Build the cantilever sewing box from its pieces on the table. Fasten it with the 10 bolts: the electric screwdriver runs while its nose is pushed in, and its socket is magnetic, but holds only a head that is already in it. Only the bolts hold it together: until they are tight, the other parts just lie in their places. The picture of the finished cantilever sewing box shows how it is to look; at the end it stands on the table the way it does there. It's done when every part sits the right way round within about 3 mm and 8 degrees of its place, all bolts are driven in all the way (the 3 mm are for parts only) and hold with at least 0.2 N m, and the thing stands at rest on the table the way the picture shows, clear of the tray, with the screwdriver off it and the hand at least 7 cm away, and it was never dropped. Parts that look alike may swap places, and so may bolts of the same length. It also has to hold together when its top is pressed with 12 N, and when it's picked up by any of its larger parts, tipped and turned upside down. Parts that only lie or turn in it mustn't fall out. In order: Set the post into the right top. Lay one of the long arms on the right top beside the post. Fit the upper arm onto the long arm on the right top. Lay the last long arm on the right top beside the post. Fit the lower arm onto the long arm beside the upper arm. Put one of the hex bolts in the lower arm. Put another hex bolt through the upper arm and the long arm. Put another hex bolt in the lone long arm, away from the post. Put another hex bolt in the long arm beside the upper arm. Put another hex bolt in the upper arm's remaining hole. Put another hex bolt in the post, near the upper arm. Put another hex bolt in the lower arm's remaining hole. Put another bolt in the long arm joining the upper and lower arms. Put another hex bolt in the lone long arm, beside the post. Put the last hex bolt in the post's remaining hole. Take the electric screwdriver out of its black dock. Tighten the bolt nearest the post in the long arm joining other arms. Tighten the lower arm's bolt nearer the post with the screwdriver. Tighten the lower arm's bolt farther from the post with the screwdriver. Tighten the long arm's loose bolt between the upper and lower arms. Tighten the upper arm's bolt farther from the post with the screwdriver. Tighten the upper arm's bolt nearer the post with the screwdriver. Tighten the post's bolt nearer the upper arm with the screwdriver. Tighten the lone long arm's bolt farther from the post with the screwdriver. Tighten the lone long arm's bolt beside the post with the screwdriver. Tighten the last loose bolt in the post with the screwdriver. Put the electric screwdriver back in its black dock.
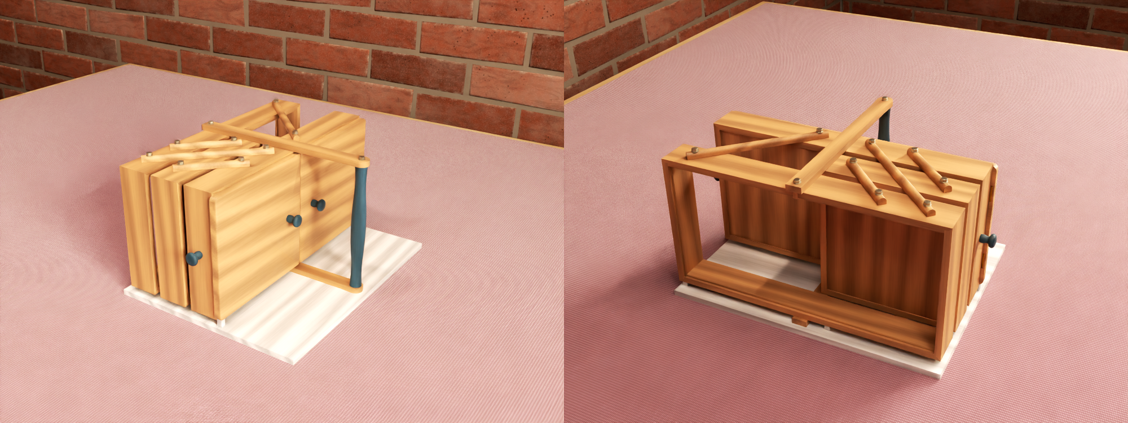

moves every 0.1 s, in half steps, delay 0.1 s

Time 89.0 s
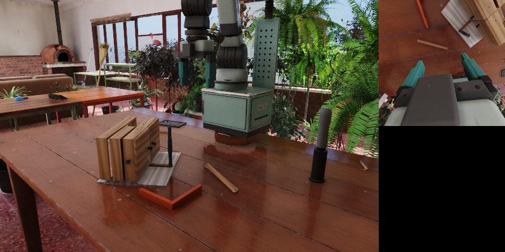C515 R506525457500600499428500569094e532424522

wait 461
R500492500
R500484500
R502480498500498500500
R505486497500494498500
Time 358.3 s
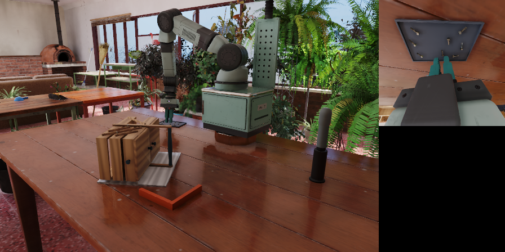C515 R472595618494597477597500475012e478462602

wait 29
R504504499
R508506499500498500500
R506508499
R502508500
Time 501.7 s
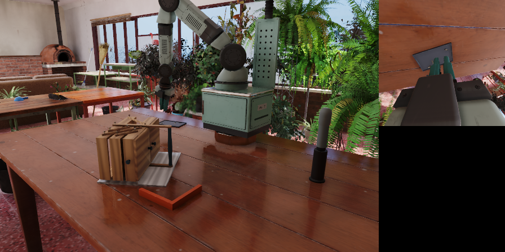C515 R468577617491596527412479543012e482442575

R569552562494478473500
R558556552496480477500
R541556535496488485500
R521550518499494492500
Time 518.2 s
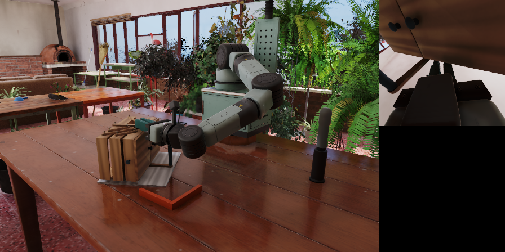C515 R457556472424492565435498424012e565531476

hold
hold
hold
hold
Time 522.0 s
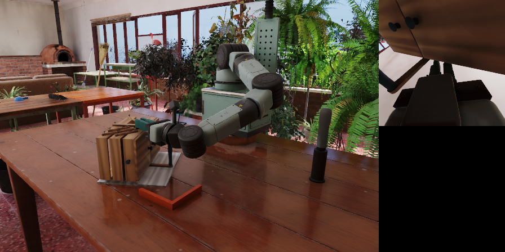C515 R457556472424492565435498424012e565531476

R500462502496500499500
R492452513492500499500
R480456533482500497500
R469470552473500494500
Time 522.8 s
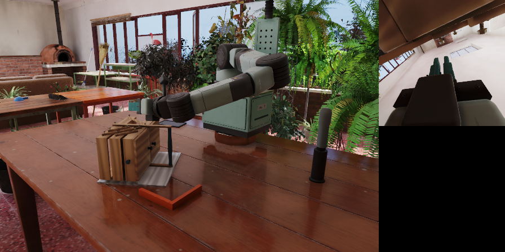C515 R450545486425512565434483427012e567514473

R467510578461508492500
R471512580463508492500e460434496
R475514579462510494500
R479516582462512494500
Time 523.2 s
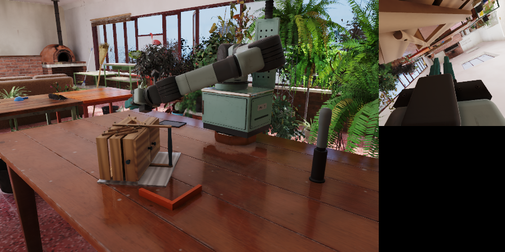C515 R443547503430536562428466439012e561501471

R481516580463514492500
R485516583463514492500
R489518581463516492500
R491518582465518492500
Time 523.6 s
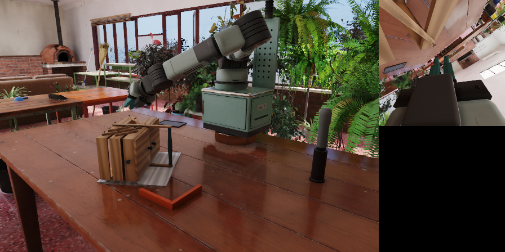C515 R439551520438555556421456457012e548484473

R493520582467518493500
R496520586467520493500
R500520585467522493500
R502520587467524493500
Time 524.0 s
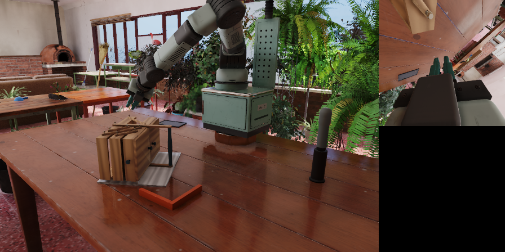C515 R437555537449571549414453479012e529465482

R506520586469524493500
R510520589469524493500
R515520585471524491500
R518520586471526491500
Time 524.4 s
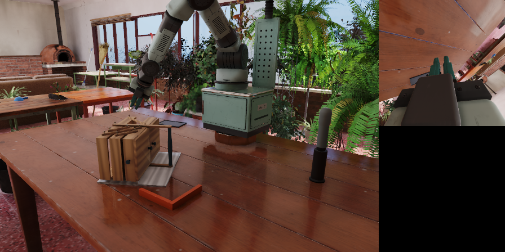C515 R438559555460583540411455504012e508449502

R524524589473530492500
R526524587475530492500
R529526586475530492500
R533524584475530492500
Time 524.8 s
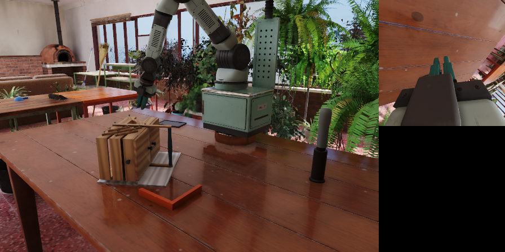C515 R443564573473591530412464530012e493440528

R537526583477532490500
R541526584479534491500
R545528584481534491500
R547528583483534491500
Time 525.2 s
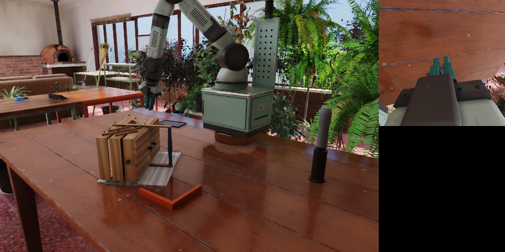C515 R451569590485597520420476554012e486438555

R554530582483536491500
R558530580483536491500e499518595
R563532577485536490500
R565532573489536490500
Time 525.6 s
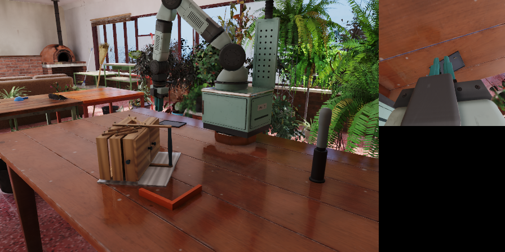C515 R462575607495599512435488575012e485440577

R570536570491538491500
R572540568491538492500
R569546562493536493500
R562550555495532493500
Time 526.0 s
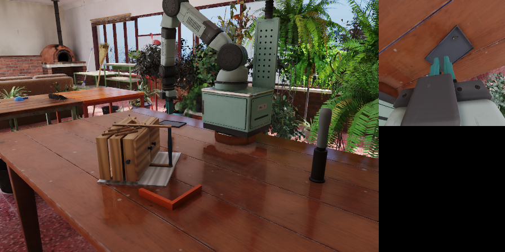C515 R476583621503600505456497590012e485446594

R548554540497524495500
R529550521498514498500
R513540508
R504526503
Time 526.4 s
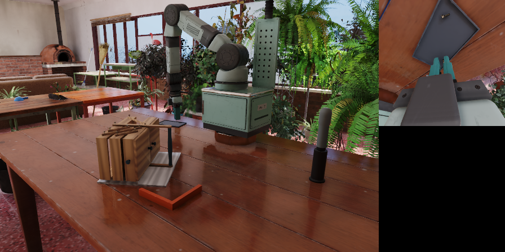C515 R484594628507600502470500595012e486455607

R500514500
hold
hold
hold
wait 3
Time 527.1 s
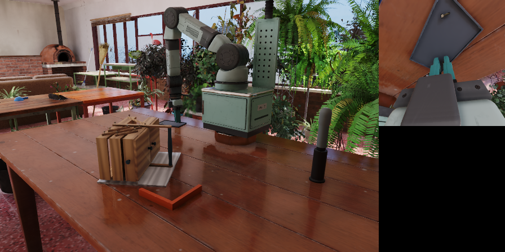C515 R484596628507600502470500595012e485458609

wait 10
R500504500500502500500
R498506500
R498508500
R498508500
R500508500
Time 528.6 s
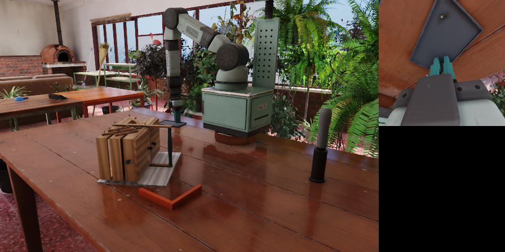C515 R484597628507600502471500596012e485459610

hold
hold
hold
R500500500500500500488
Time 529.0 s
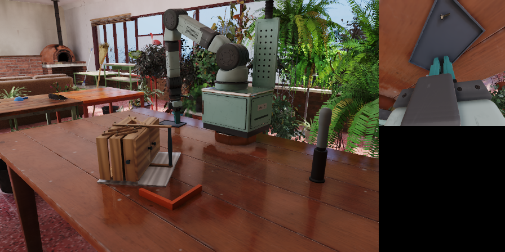C515 R484598628507600502471500596012e485460610

hold
hold
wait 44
R500498500
R500488500
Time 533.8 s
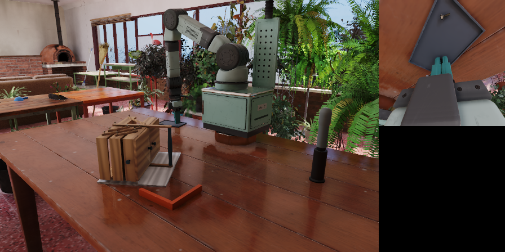C515 R484598628507600502471500596006e485460610

R496472497498498500500
R485450490494496499500
R472438475490490500500
R453436454482482499500
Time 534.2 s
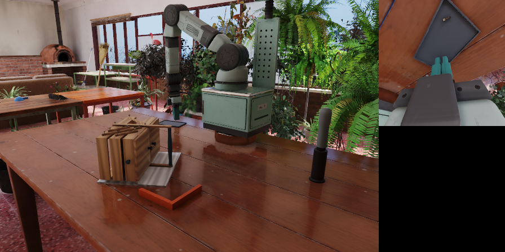C515 R482591627507600500469502595006e486455607

R438440435474476500500
R433450426471474501500
R437456423469474503500
R440460417469472503500
